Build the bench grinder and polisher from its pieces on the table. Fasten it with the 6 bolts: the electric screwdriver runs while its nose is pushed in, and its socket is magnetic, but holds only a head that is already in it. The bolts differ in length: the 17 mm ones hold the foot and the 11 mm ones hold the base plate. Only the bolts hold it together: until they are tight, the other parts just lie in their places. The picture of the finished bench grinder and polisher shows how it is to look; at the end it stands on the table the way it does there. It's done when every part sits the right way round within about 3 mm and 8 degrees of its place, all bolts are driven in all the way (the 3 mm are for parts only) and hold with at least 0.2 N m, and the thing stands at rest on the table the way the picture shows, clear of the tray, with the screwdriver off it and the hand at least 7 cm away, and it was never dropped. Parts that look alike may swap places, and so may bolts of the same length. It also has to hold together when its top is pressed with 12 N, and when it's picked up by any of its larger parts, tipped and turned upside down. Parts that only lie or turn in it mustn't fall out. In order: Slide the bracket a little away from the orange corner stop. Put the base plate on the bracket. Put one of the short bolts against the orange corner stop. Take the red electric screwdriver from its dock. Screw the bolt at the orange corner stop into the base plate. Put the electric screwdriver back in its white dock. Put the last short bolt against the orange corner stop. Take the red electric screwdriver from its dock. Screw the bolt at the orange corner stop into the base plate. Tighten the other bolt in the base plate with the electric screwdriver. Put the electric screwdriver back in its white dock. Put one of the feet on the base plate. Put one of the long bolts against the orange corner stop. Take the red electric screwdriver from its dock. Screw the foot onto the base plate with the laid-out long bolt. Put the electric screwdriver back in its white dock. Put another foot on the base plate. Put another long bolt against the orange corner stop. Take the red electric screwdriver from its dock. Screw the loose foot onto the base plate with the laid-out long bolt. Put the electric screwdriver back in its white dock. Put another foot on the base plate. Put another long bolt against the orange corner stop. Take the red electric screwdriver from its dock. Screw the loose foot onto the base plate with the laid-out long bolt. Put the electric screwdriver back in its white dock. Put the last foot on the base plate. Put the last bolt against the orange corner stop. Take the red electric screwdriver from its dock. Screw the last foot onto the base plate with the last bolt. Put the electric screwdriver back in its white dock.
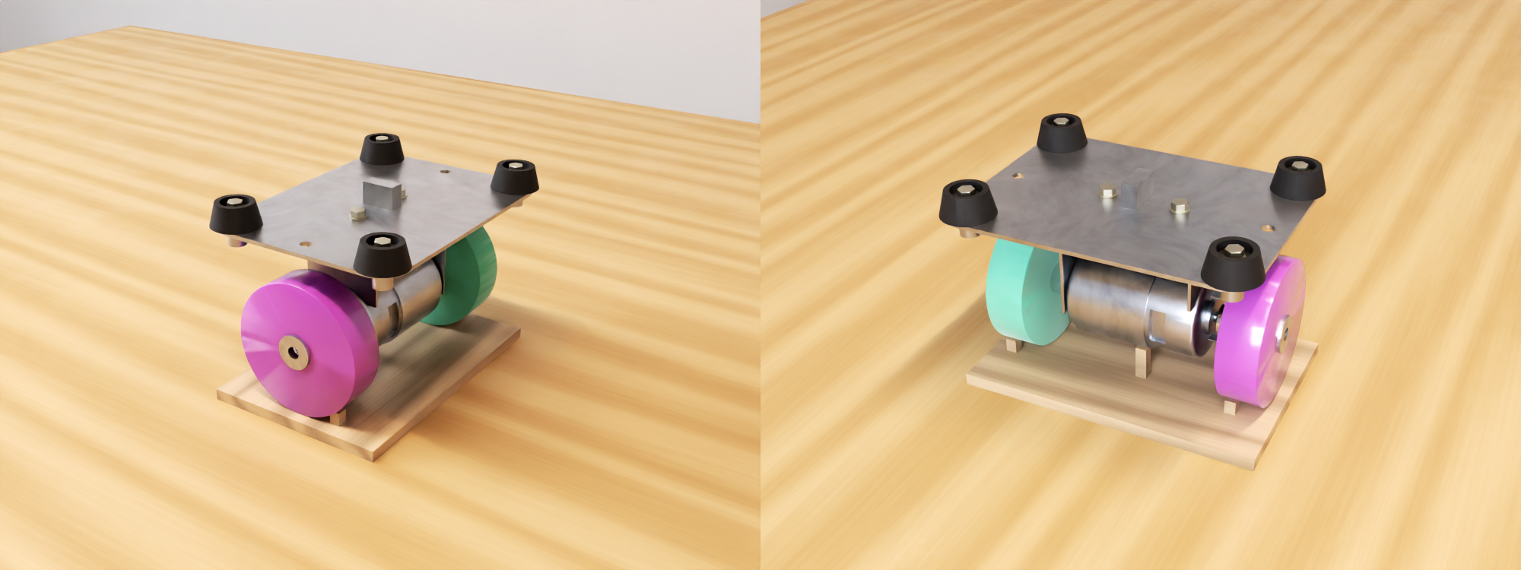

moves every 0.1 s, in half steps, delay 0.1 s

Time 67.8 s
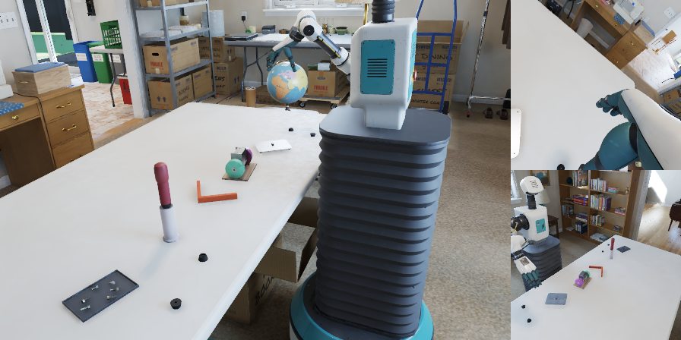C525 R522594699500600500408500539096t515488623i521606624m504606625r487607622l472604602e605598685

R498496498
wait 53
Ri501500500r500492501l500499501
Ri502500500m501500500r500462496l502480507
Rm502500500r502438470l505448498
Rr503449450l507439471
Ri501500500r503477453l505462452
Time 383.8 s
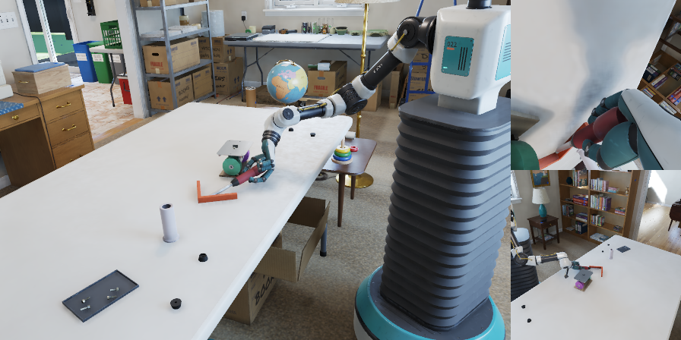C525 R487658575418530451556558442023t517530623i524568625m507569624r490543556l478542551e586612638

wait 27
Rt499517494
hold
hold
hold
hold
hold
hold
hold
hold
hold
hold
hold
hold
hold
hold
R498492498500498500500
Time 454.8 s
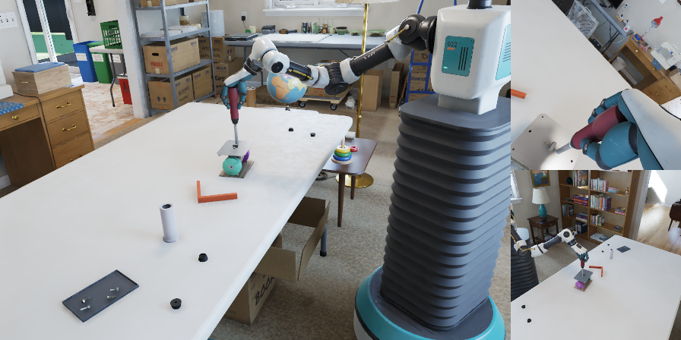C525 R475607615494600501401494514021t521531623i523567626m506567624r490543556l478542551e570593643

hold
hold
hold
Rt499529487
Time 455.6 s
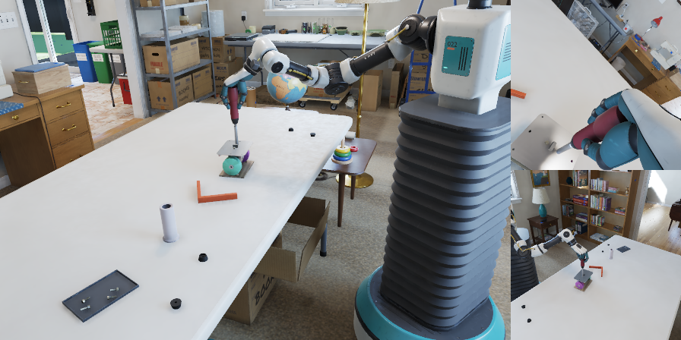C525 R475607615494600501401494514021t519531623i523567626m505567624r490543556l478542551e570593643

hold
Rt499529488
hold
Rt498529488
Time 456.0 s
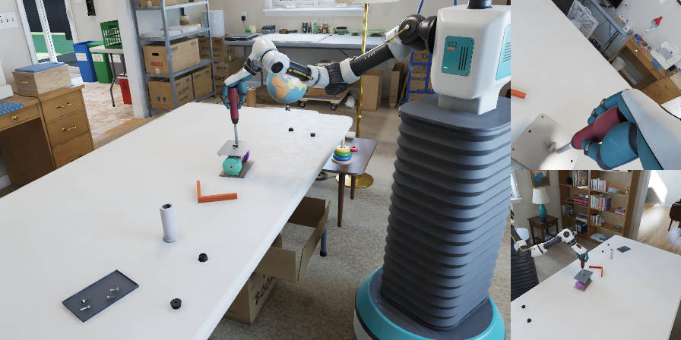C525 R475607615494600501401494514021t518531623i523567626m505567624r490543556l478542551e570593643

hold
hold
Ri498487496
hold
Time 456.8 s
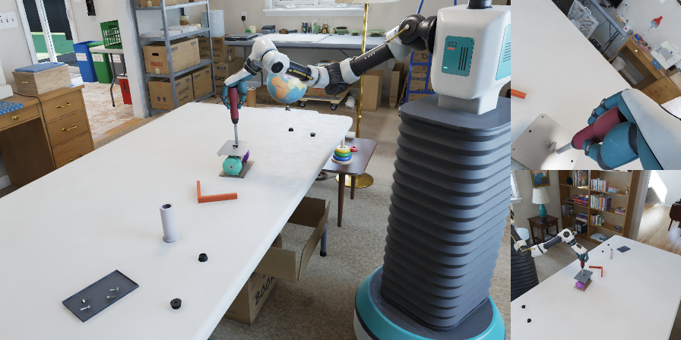C525 R475607615494600501401494514022t517531623i523566625m505568625r490543556l478542551e570593643

hold
hold
hold
hold
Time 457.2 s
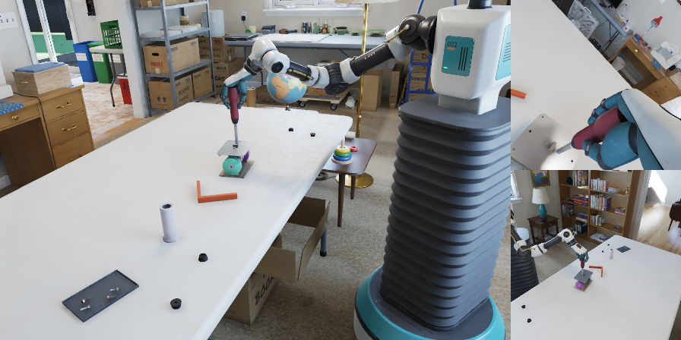C525 R475607615494600501401494514022t517531623i523567625m505568625r490543556l478542551e570593643

hold
hold
Rt499528488
hold
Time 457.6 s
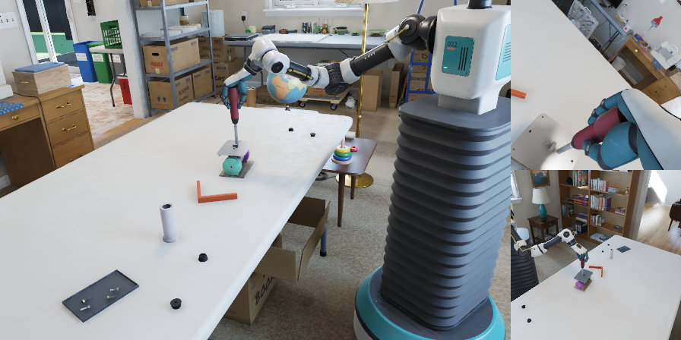C525 R475607615494600501401494514022t516531623i523566625m505568625r490543556l478542551e570593643

hold
hold
Rm500482492
R502502500t500526490i498489497m501484493
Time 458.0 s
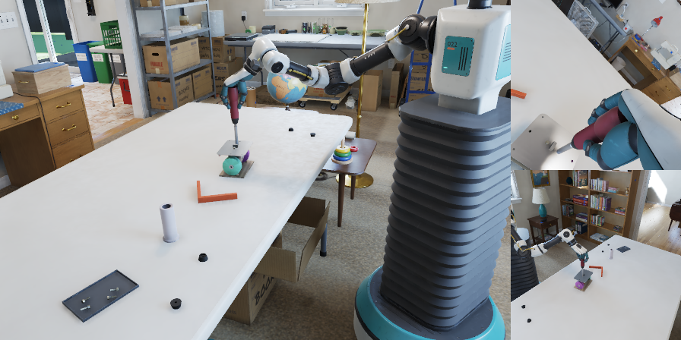C525 R475607615494600501401494514022t516530623i523566625m505568625r490543556l478542551e570593643

R502494500t499524492i499491498m501485494
R502490500t499522492
R502486498t499521493i499492498m499486495
R504480499i498493498m499487495
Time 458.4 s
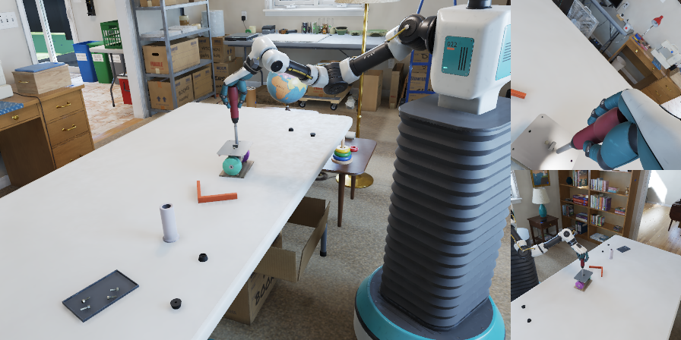C525 R475607615495600501401495514023t515529624i524566626m507568625r490543556l478542551e569592642

R504470499
R502464498500504502500t500522492
R501470494500510502500
R497476487500516502500t502521493i499494498
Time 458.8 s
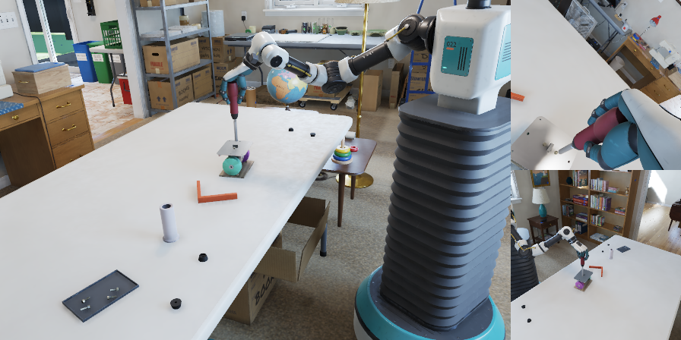C525 R475602615495600501402494517023t514530624i523566625m507568625r490543556l478542551e568592640

R496478479500522502500
R497482473500524502500
R500488469500524502500t502521493
R502498472500520500500t503521493
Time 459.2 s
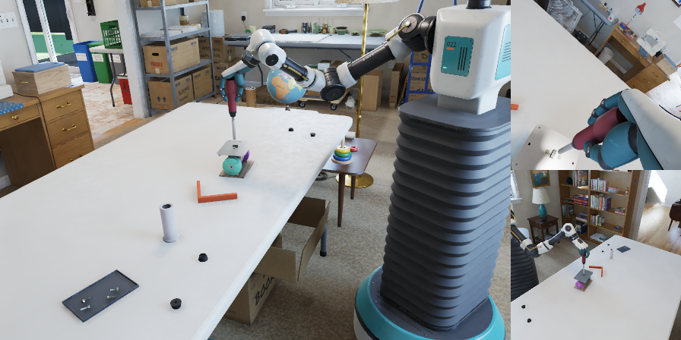C525 R474599610494600501406494533023t514530624i523566625m507568625r490543556l478542551e564595626

R504506478500514500500
R506512489500508500500
R505514497
R502512500
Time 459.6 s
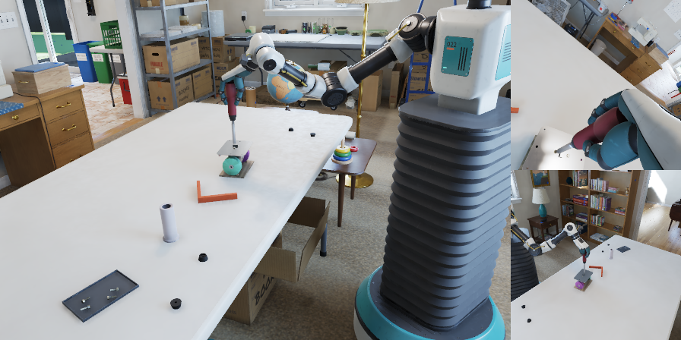C525 R474603607494600501408494540023t516530624i523567625m507568625r490543556l478542551e564598620

R502508498
hold
R504496499
hold
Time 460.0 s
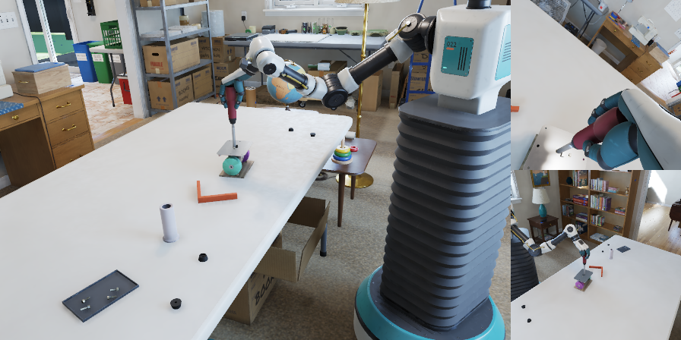C525 R474604607494600501408494540023t516530624i523567625m507568625r490543556l478542551e565598621

hold
hold
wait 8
Rt502520493
hold
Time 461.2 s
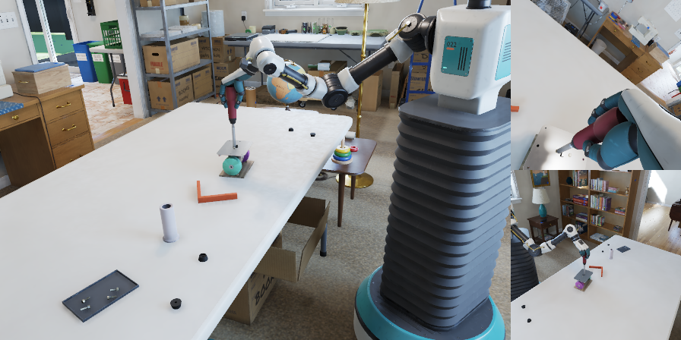C525 R474604607494600501408494540023t516530624i523567625m507568625r490543556l478542551e565598621

hold
hold
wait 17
Rm499486494
R502494498
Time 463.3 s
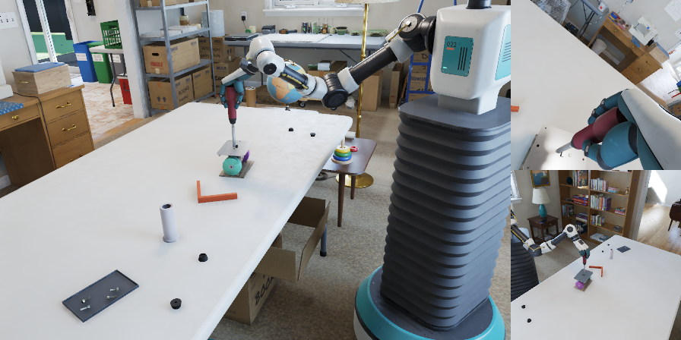C525 R474604607494600501408494540023t517530624i523567625m507568625r490543556l478542551e565598621

R503494496
R503496496t500521493i499494499
R504498499
R504500501
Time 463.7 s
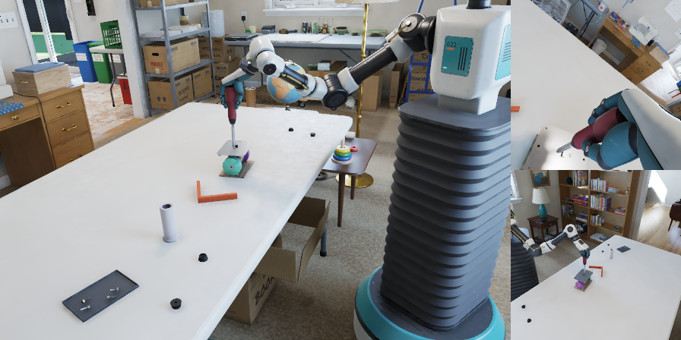C525 R474605607494600501408494540023t517530624i523567626m506568624r490543556l478542551e565598620

R504500501
hold
R504494499i499493498
R502494498
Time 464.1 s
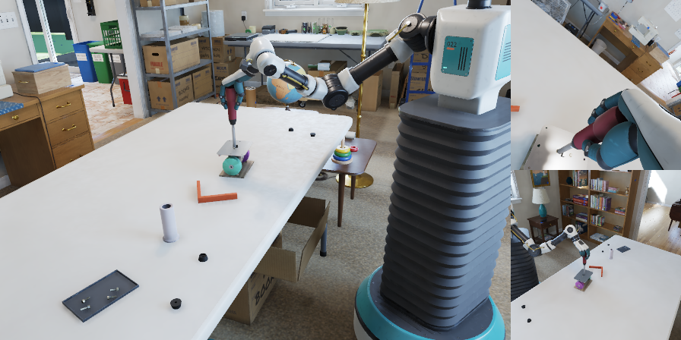C525 R474605607494600501408494540023t517530624i523567626m506568624r490543556l478542551e565599621

hold
hold
Rt499521493
hold
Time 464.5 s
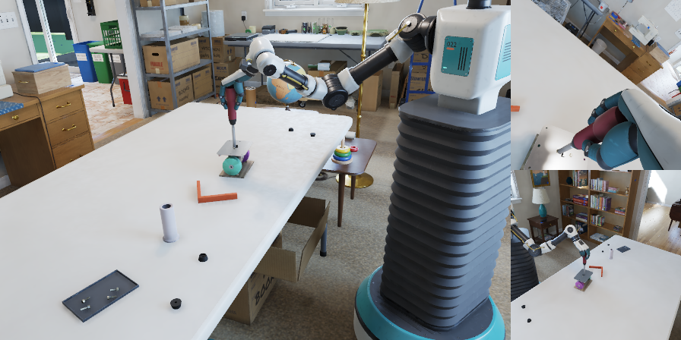C525 R474605607494600501408494540023t517530624i523567626m506568624r490543556l478542551e565599620

hold
hold
Ri499494499
hold
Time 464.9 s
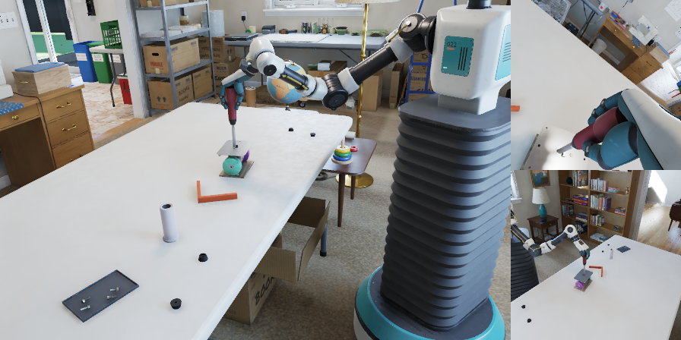C525 R474605607494600501408494540023t516530624i523566625m506568624r490543556l478542551e565599620

hold
R504492501
R504490501
R504488499
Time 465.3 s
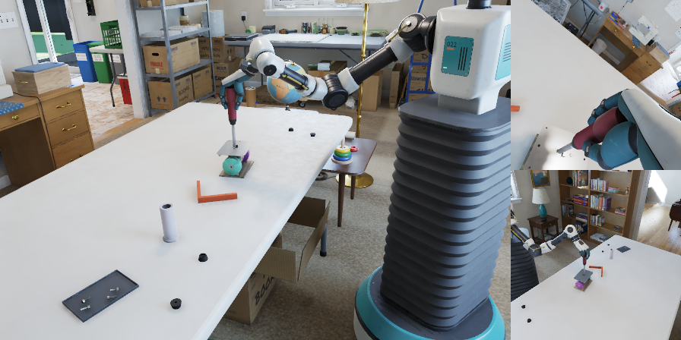C525 R474605607494600501408494540023t516530624i523567626m506568624r490543556l478542551e565599621

hold
R502492498
hold
hold
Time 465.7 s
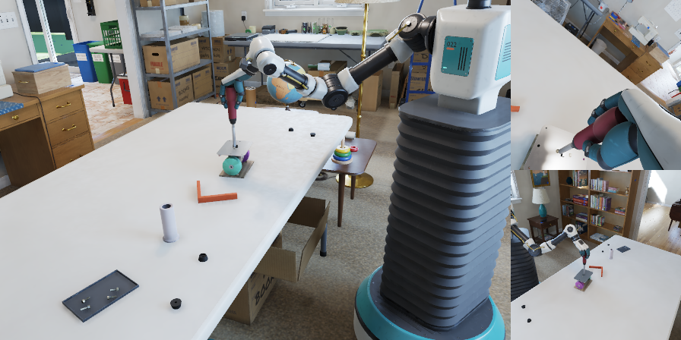C525 R474605607494600501408494540023t516530624i523567626m506568624r490543556l478542551e565598620

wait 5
R503494495
R502494490
hold
R503496496
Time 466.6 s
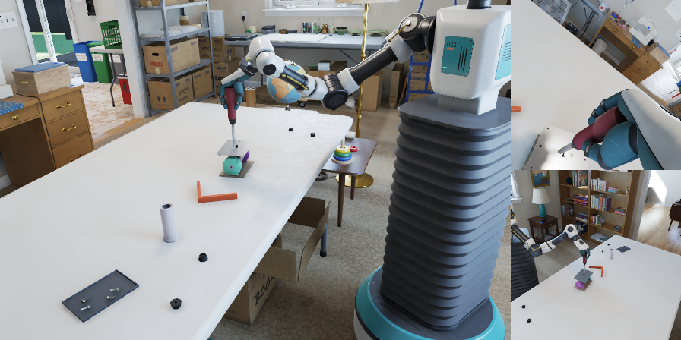C525 R474605606494600501408494540023t516530624i523567626m506568624r490543556l478542551e565599619

R504498499t501521492
R504500501
R502500500
R502500500t500520493
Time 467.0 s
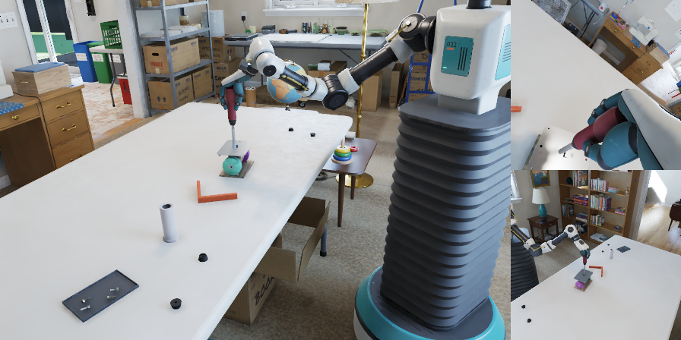C525 R473605606494600501408494540022t516530624i523567626m506568624r490543556l478542551e565599619

R504494499
hold
hold
hold
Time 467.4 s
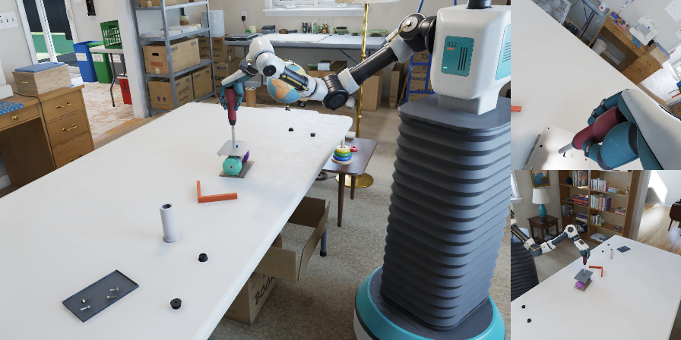C525 R474605606494600501408494540023t516530624i523567626m506568624r490543556l478542551e565599619

hold
hold
hold
Rt501521493
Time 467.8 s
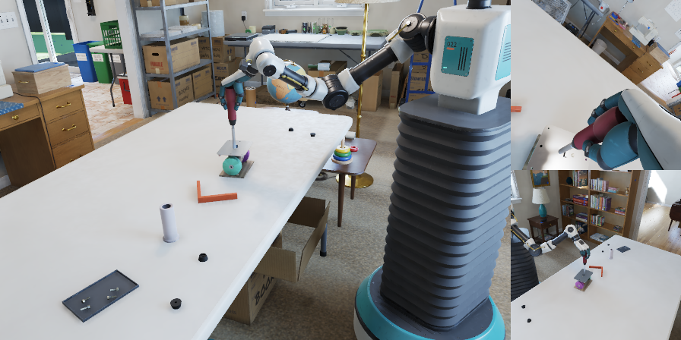C525 R474605606494600501408494540023t516530624i523567626m506568624r490543556l478542551e565599619

hold
hold
hold
R502492500t500521493
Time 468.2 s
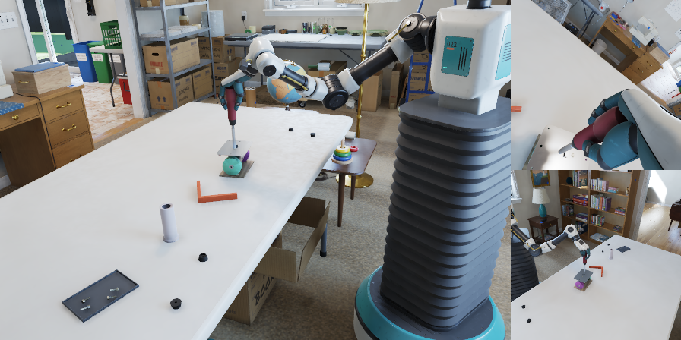C525 R474605606494600501408494540023t517530624i523567626m506568624r490543556l478542551e565599619

R502488500
hold
hold
R504492499
